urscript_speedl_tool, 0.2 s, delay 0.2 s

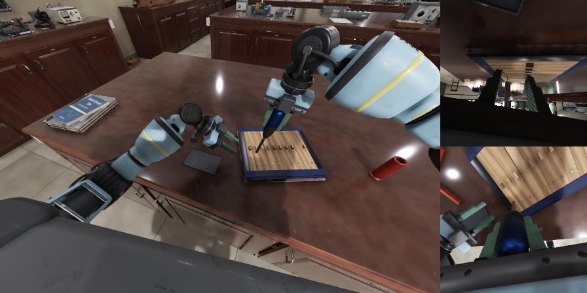R 162 302 348, -14 99 2, 92 14 -36, 35. L 54 433 373, 74 67 -8, 22 -13 97, 40. Base. Head 12 50. Camera 520, 0 76 65, 100 0 0

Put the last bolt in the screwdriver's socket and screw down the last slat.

speedl(in_tool([-0.019, -0.016, 0.054, -0.13, 0.02, 0.00]), a=5) # right
rq_move(197) # right
speedl(in_tool([0.081, -0.146, -0.162, 0.12, 0.39, 0.53]), a=5) # left
rq_move(161) # left
set_base([0.000, 0.000, 0.00])
set_head([0.00, 0.00])
